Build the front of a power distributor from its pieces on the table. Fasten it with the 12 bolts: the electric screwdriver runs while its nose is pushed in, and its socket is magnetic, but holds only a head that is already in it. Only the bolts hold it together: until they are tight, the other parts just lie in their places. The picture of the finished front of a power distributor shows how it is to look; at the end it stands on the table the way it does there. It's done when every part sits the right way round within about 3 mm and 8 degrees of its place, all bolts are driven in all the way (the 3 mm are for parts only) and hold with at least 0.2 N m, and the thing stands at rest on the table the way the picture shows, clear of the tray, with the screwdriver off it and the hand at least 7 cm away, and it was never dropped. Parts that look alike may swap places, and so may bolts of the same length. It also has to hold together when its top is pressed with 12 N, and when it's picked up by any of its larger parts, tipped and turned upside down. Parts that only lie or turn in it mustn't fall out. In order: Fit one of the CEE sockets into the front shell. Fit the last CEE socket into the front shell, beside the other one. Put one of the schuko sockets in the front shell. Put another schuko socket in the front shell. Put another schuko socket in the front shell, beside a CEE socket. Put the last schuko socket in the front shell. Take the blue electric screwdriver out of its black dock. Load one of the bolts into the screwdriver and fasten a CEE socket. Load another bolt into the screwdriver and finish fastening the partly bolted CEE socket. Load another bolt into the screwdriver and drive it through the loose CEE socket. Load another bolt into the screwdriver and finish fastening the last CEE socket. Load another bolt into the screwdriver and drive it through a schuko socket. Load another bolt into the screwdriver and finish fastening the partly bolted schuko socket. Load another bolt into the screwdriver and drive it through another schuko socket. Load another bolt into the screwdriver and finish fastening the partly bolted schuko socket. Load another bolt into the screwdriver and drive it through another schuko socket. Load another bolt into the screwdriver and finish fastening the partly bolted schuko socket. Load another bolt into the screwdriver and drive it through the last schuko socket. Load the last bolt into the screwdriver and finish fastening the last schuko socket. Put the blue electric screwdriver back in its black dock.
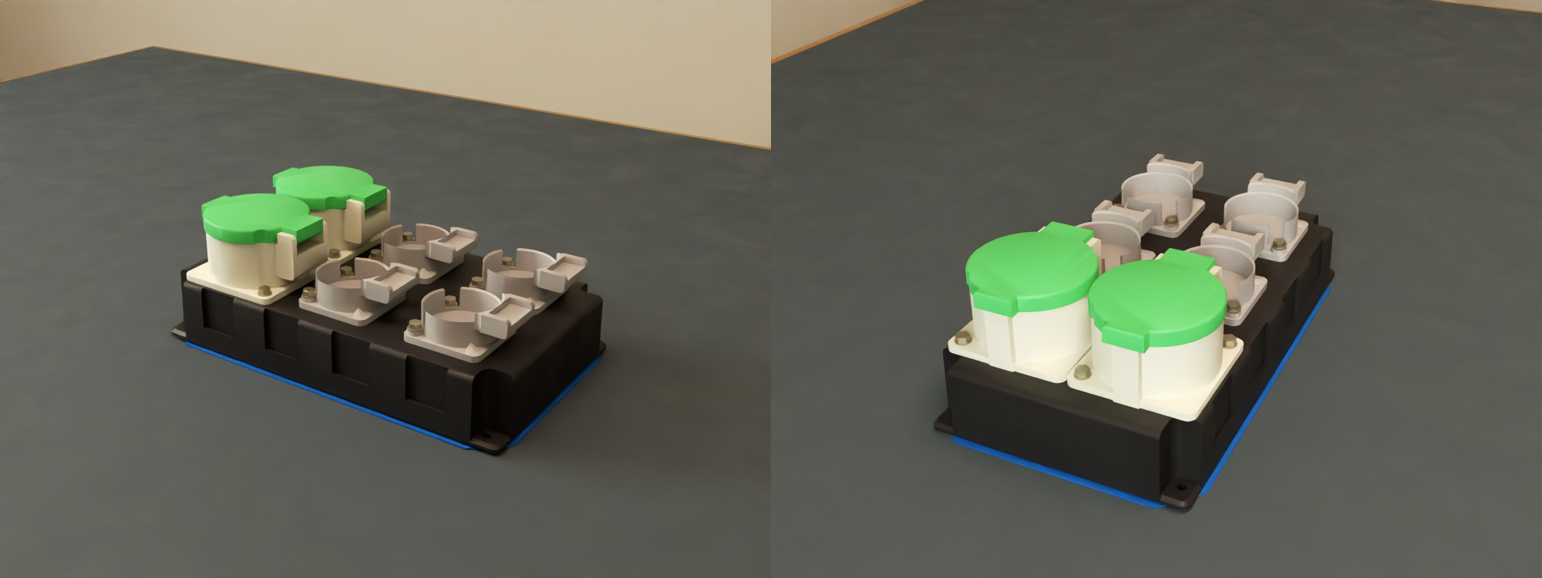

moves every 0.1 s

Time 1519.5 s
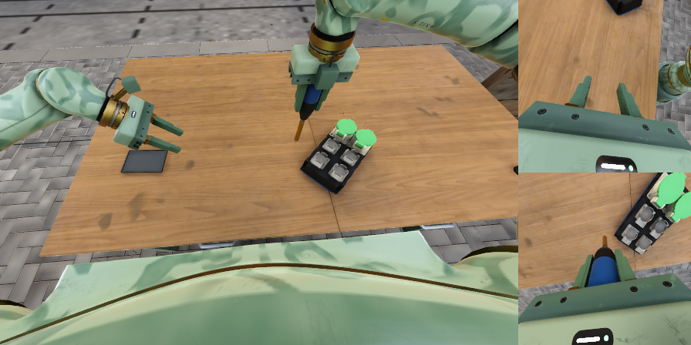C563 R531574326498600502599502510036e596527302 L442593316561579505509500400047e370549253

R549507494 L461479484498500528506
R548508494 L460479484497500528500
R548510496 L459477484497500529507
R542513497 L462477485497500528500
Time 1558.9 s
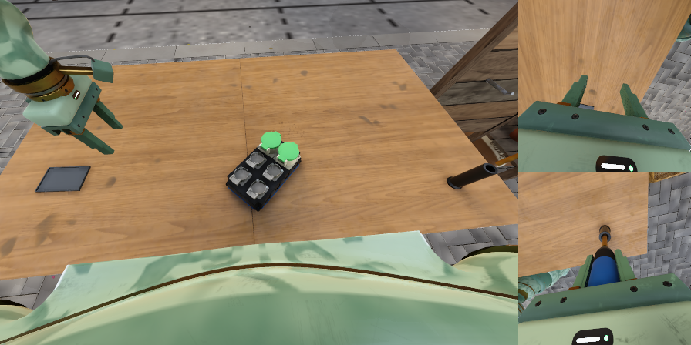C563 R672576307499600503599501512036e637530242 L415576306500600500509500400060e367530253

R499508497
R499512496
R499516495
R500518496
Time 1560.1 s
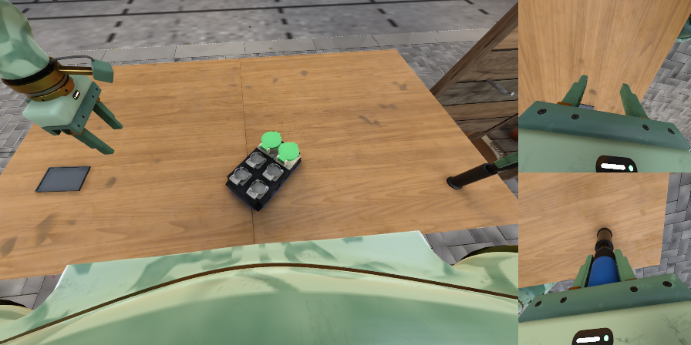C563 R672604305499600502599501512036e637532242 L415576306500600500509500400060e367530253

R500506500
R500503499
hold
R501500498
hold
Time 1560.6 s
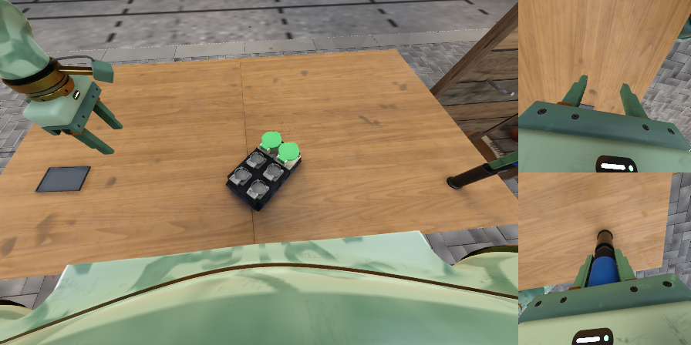C563 R672606306498600503599501512036e637532243 L415576306500600500509500400060e367530253

hold
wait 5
R501501498499500500524
hold
hold
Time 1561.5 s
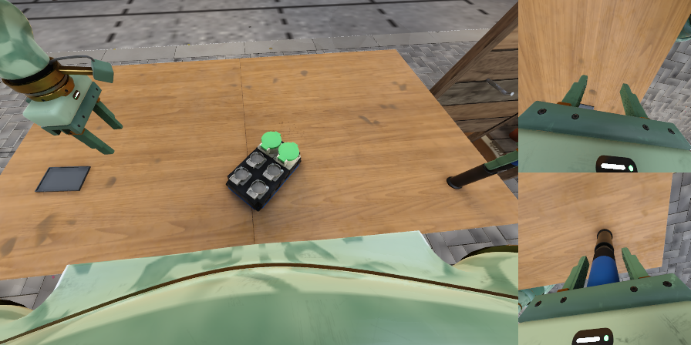C563 R672606305498600502599502512060e637533243 L415576306500600500509500400060e367530253

hold
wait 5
R500496500
R500491500
R500481500
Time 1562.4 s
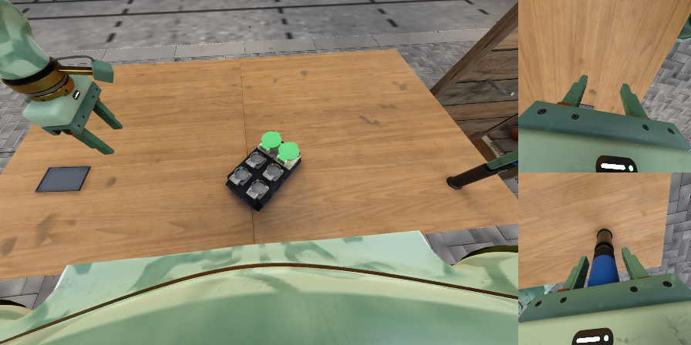C563 R672605305498600502599501512060e637532243 L415576306500600500509500400060e367530253

R499470500
R499461500
R499457500
R499457500
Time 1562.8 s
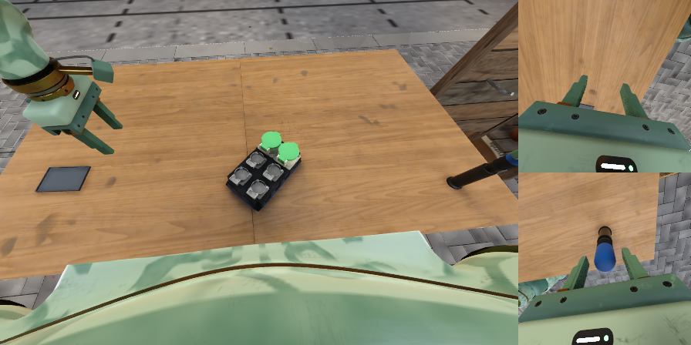C563 R672592305499600502599501512060e637530240 L415576306500600500509500400060e367530253

R499459499
R499468499
R499479499
R499489500
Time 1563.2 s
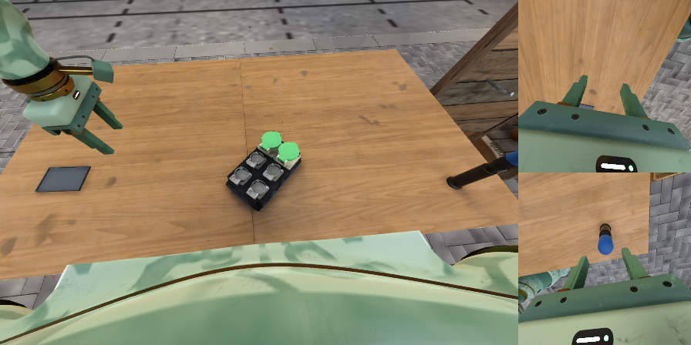C563 R672576305498600502599501512060e637529240 L415576306500600500509500400060e367530253

hold
R500499500
hold
hold
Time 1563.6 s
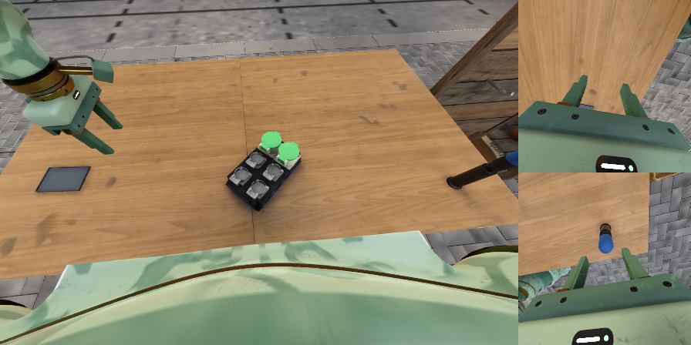C563 R672575305498600502599501512060e637529241 L415576306500600500509500400060e367530253

hold
hold
hold
hold
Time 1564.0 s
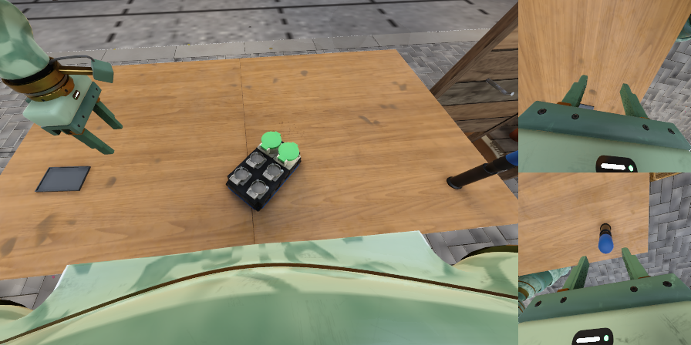C563 R672575305498600502599501512060e637529241 L415576306500600500509500400060e367530253

hold
hold
hold
hold
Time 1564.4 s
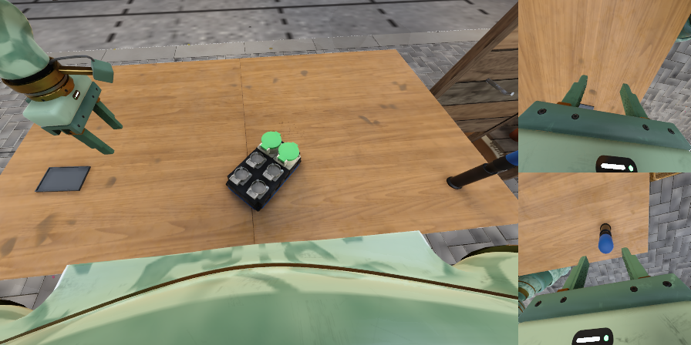C563 R672575305498600502599501512060e637529241 L415576306500600500509500400060e367530253

done
